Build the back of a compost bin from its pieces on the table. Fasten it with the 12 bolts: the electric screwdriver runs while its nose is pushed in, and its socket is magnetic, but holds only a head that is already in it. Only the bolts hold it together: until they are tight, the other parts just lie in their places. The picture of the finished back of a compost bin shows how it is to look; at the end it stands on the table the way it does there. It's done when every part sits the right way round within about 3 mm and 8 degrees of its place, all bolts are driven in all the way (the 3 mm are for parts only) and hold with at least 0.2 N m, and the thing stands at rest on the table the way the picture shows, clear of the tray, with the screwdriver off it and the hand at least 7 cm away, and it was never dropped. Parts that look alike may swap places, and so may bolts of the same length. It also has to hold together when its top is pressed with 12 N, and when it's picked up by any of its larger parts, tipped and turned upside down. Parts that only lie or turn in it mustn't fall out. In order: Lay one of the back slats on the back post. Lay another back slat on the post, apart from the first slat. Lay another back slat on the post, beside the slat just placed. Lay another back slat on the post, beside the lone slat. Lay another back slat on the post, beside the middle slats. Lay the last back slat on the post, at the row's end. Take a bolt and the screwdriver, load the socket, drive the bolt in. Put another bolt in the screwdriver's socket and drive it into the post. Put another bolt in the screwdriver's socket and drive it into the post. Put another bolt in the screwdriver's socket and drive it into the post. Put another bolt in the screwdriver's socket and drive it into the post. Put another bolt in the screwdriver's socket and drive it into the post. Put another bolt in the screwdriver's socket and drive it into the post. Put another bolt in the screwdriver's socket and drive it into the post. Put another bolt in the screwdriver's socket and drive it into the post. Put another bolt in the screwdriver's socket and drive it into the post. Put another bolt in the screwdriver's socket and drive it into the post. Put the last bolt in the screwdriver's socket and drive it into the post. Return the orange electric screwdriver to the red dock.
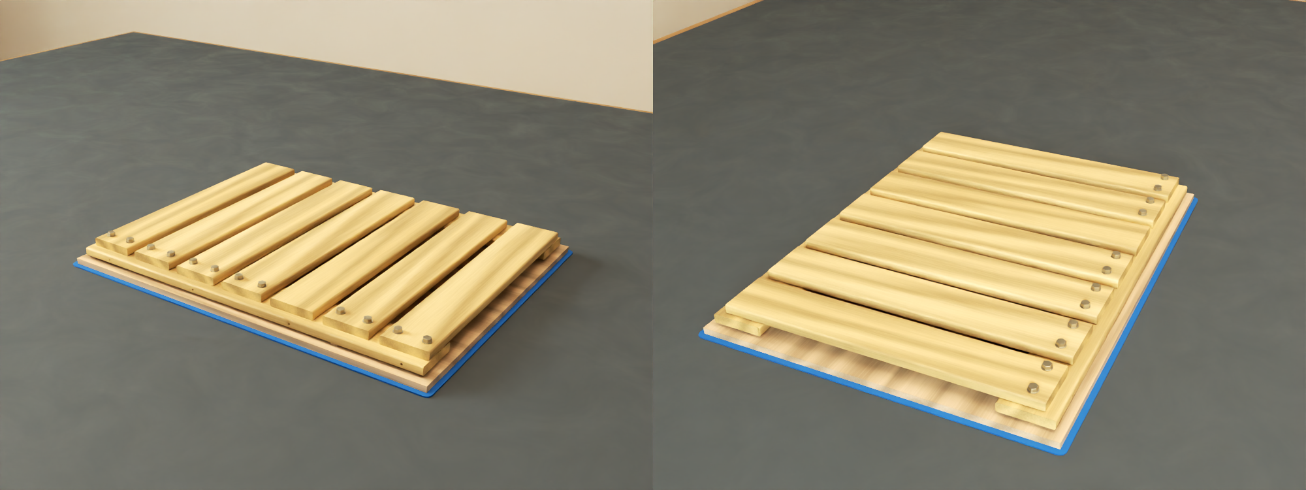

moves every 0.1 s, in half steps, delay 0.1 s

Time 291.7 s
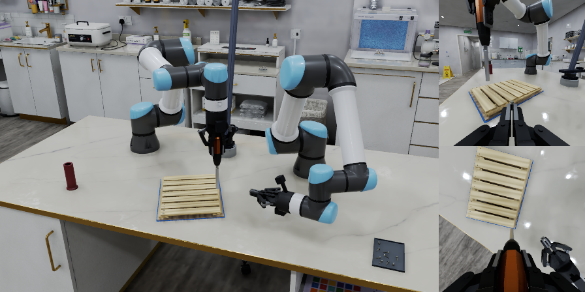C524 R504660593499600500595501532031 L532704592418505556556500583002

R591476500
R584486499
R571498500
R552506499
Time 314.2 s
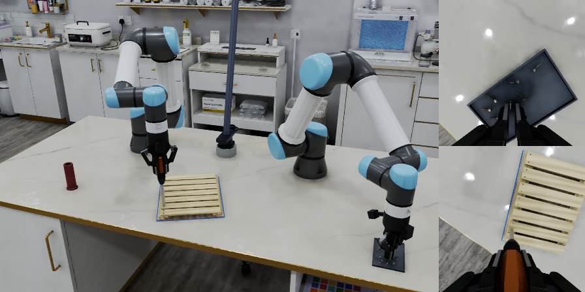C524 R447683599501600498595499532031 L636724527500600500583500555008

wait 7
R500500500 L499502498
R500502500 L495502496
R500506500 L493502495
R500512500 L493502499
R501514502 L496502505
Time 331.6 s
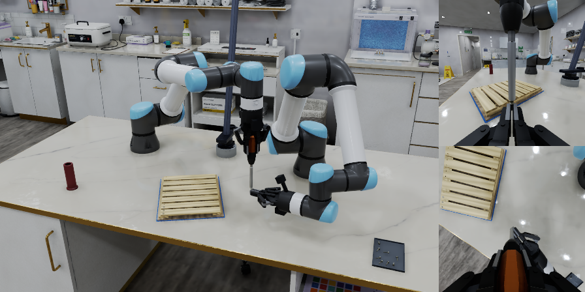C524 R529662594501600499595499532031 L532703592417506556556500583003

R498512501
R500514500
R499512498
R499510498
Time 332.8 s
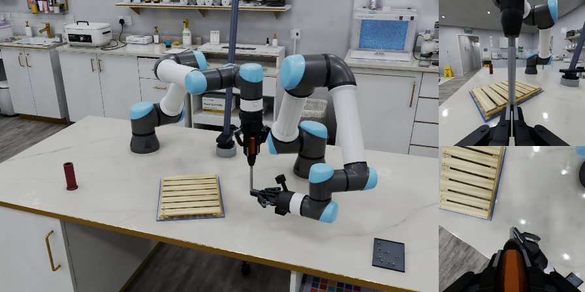C524 R529663594501600498595499532030 L532703592417506556556500583002

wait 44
L498500501500500500514
L498500501500500500503
R502498499 L503498498
R500490500 L510498492
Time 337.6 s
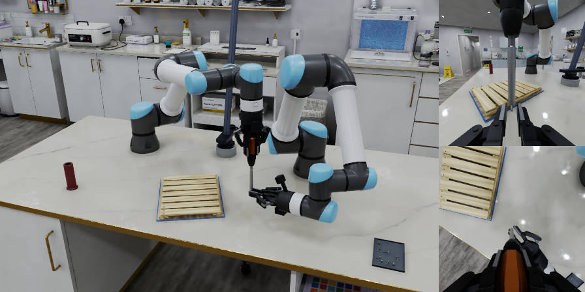C524 R529663594501600498595499532030 L532703592417506556556500583011

R497484499 L519500485498502501500
R490478503 L538502474491504500500
R481480503 L556502464482504501500
R462482505 L571504454470508500500
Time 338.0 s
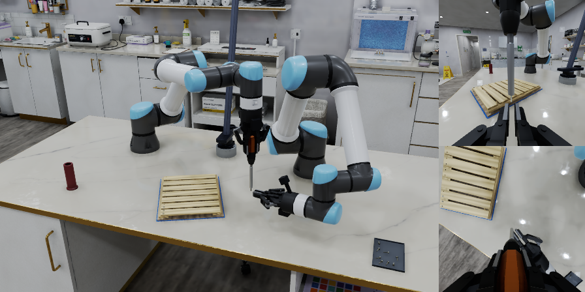C524 R528660594501600498595499532030 L538703588418508557557504582008

R441492505 L579508449459512500500
R425502509 L585508446452516499500
R415510511 L589508446451518498500
R409516514 L591508445450518496500
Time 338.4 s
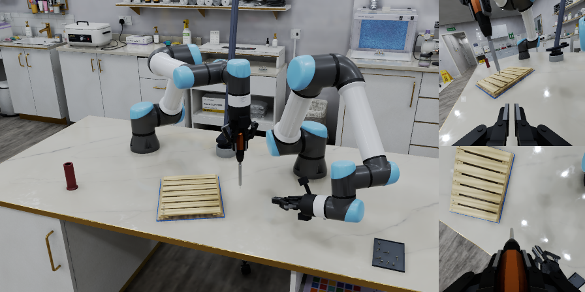C524 R514660595502600498595499532030 L556705577423527559564528571008

R403518515 L594510443449520494500
R401518516 L596510442451522490500
R402516513 L594510443452520488500
R401518511 L593510441453520485500
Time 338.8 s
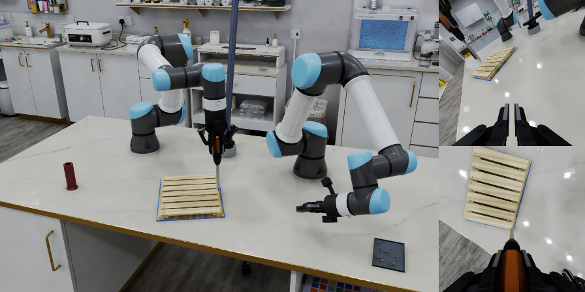C524 R493664598502600498595499532030 L577707565434551555575547547008

R401518511 L592510442455522484500
R401516511 L591508441455522481500
R401514511 L589506442457520480500
R404516512 L586504441458520478500
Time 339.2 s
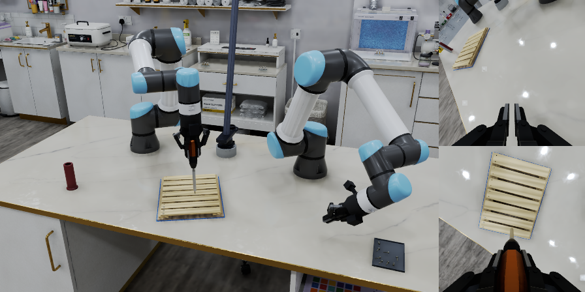C524 R471668601502600498595499532030 L597709552448574542585549519008

R406520511 L589506442459522475500
R415520511 L592506440462520473500
R430520509 L593506441464518472500
R451524507501500502500 L595504440465518469500
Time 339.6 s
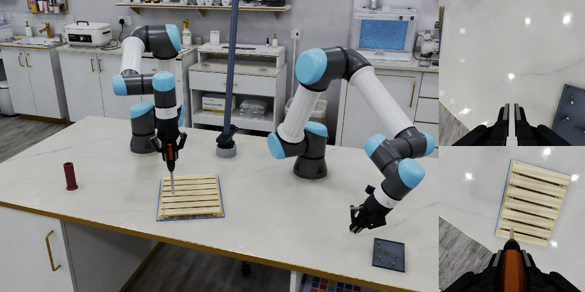C524 R452673603502600498595499532030 L617710539468591525594535493008

R471522502 L594504443466518468500
R488516500 L585508446471516468500
R497510499 L574514452476512472500
L552522466484508479500
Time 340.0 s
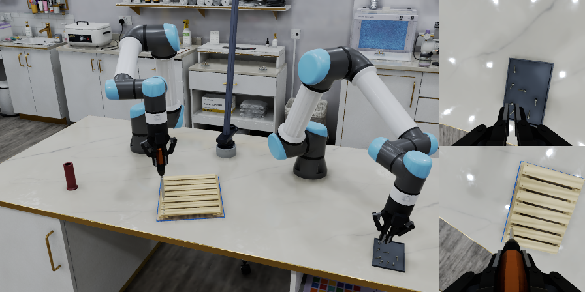C524 R446678604501600498595499532030 L636711527491599506596511476008

L532526480490506485500
L513524490493504492500
L503516498
hold
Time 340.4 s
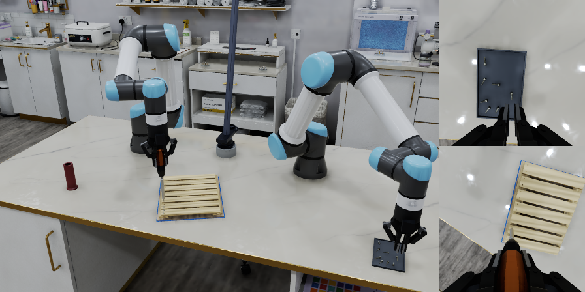C524 R446678604501600498595500532030 L642716524499600500596501472008

hold
hold
hold
hold
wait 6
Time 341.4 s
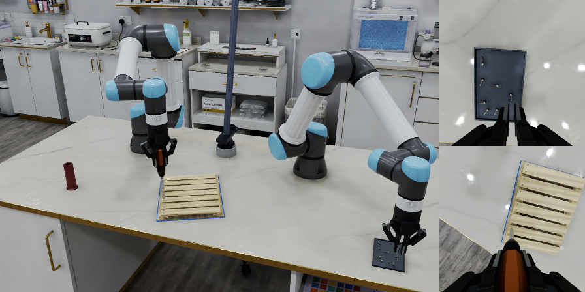C524 R446678604501600498595500532030 L642717524499600500596501472008

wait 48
R500500500 L497506499
R499502503 L497514499
R499506503 L497522499
R499508503 L499524498
R499508503 L500520500
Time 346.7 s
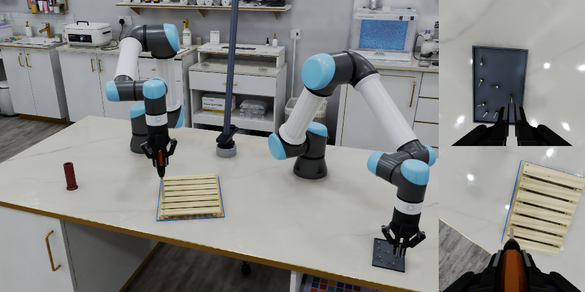C524 R446679604501600498595500532030 L642720524499600500596501472008

R500506500 L500516500
R500506500 L500512500
R500508500 L500508500
R500508500 L500504500
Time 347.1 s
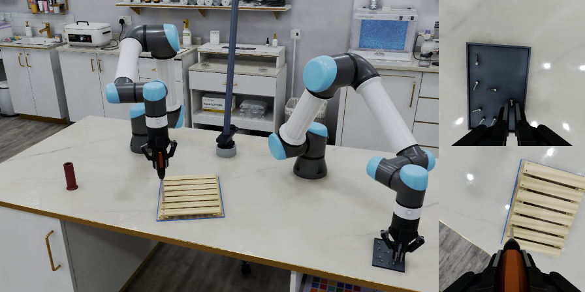C524 R446681604501600498595500532030 L642723524499600500596501472008

R500510500 L498504501
R500510500
R500510500 L500502500
hold
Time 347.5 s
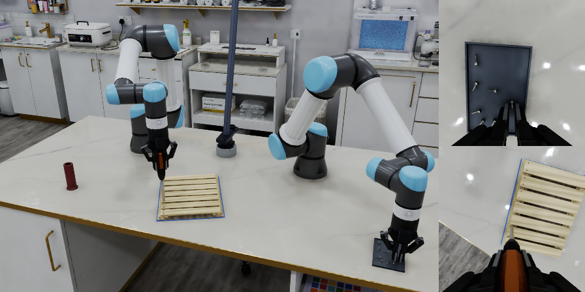C524 R446682604501600498595500532030 L641724524499600500596501472008

hold
hold
hold
hold
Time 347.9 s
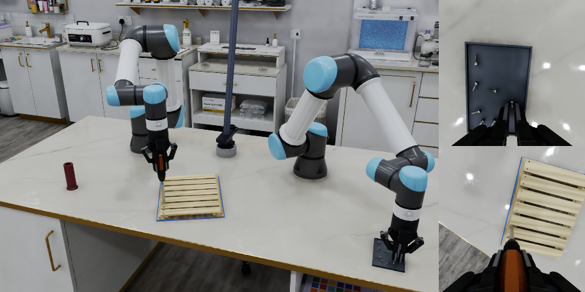C524 R446683604501600498595500532030 L641724524499600500596501472008

hold
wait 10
R500500500 L498502501
R500504500 L497502502
R500506500 L495502503
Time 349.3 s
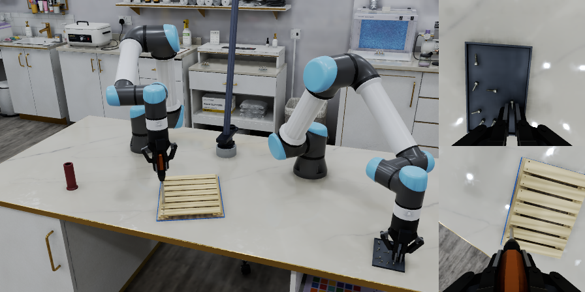C524 R446683604501600498595499532030 L641724524499600500596501472009

R500512500 L497502504
R501514502 L500502504
R499512503 L501502506
L501502506
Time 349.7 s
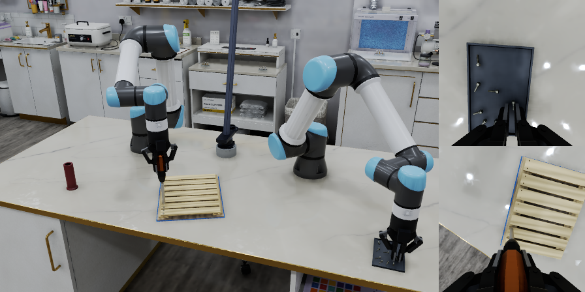C524 R446684604501600498595500532030 L641724524499600499596500472008

R500510500
R500510500 L501504502
L500504500
L500504500500500500492
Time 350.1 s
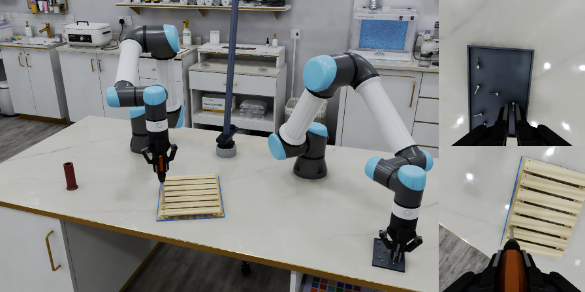C524 R446684604501600498595499532030 L641724525499600499596501472008

R499510503
hold
hold
hold
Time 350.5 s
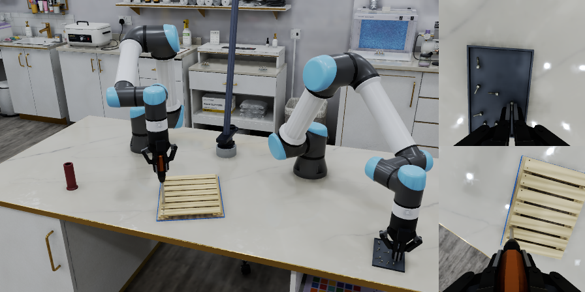C524 R446684604501600498595499532030 L641724525499600499596500472003

R500510500
hold
hold
L500502500
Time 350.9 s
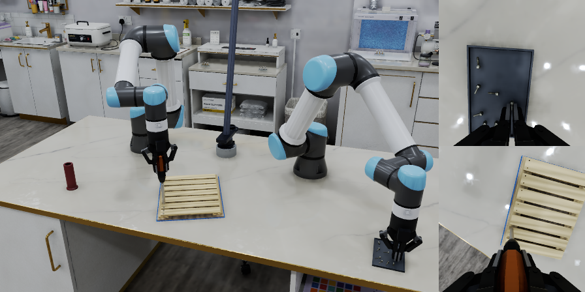C524 R446684604501600498595499532030 L641724525499600499596500472003

L498498501
L498488501
R501510502 L500474500
L493462504502498503500
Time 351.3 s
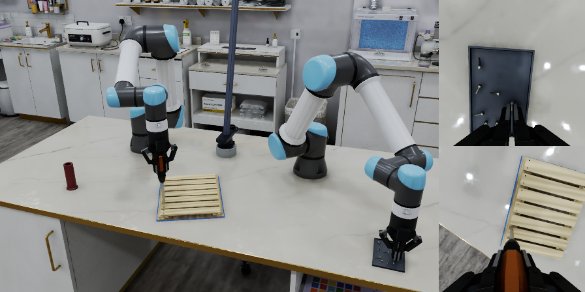C524 R446684604501600498595499532030 L641722525499600499596501472003

L481454511506496506500
L462460523512494514500
R499510503 L440470536519490522500
L423482547524488528500
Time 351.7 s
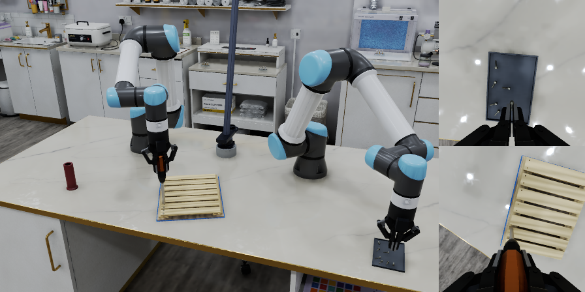C524 R446685604501600498595500532030 L635714529492600505597509476003

L413488553530486529500
R500510500 L409492555534482532500
L408492556535482531500
L409492555536482528500
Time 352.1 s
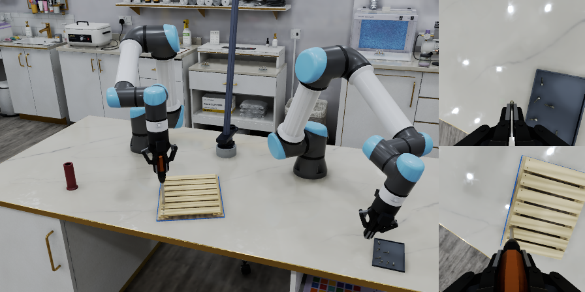C524 R446685604501600498595500532030 L616711540470593523594532492003

R499510503 L407492559540480526500
L407492559540480523500
L406494557542480522500
R500510500 L408494556544480521500
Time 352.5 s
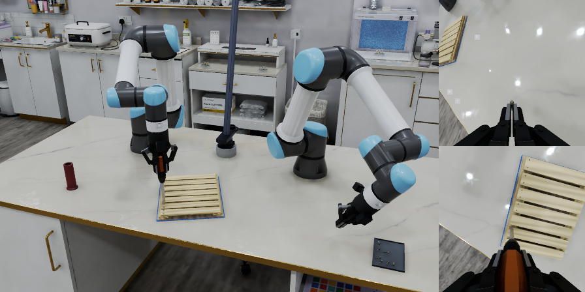C524 R446685604501600497595500532030 L596709553451577541587547516003

L408494558545478519500
L409492559545478516500
R499510503 L409494559546480513500
L410492557550480511500
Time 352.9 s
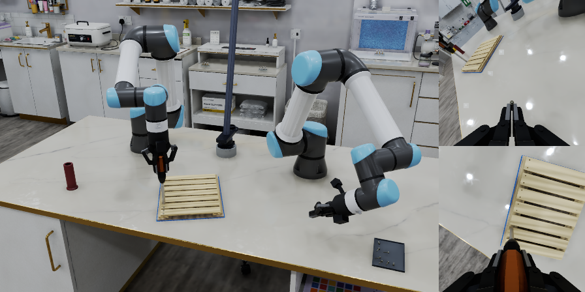C524 R446685604501600498595500532030 L576707565435554554576547545003

L409490555551480509500
R501510502 L408490553550482507500
L408488553551482506500
L409488555550482504500
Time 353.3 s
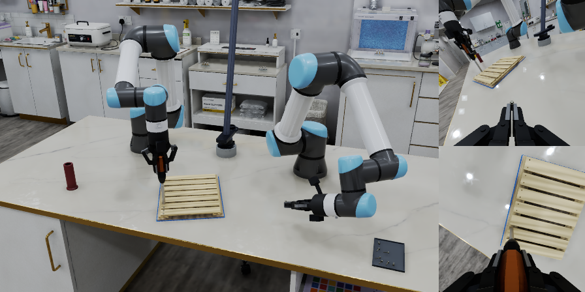C524 R446685604501600498595500532030 L556705577425529560566529569003

L412490556547484502500
L422494550541488500500
R500510500 L432498542531490499500
L450500530518494499500
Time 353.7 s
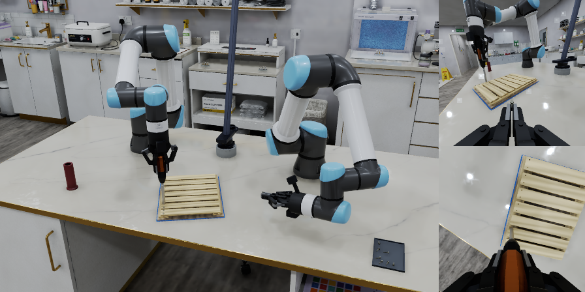C524 R446685604501600498595500532030 L538703588419509558558505581003

L466502521507496501500
R498510501 L483502511
L494502506
hold
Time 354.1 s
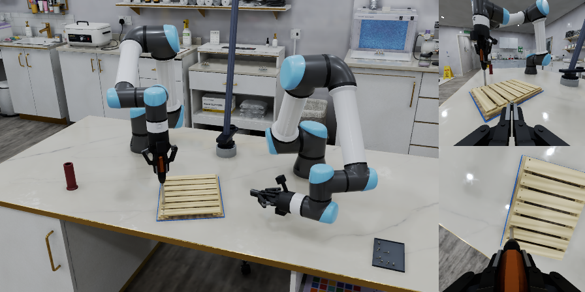C524 R446685604501600498595499532030 L532703592417506556556500583003

hold
R499510503
hold
R499512503
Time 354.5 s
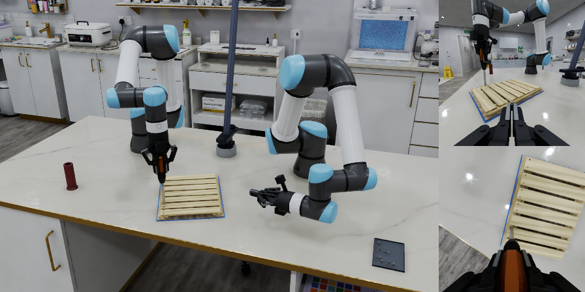C524 R446685604502600498595499532030 L532704592417506556556500583003

R501512502
R501512502
hold
hold
